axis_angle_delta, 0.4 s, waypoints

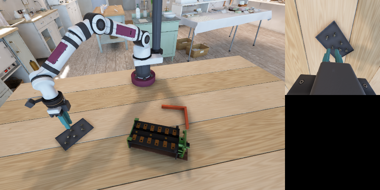R 348 -411 59, 0 -6 -100, 100 -3 0, 16. Camera 762 -117 539, -74 10 -66, 17 98 -4

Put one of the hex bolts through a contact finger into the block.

position: 0.0 -1.3 -4.3; rotation: 0.08 0.08 -0.99 1.0
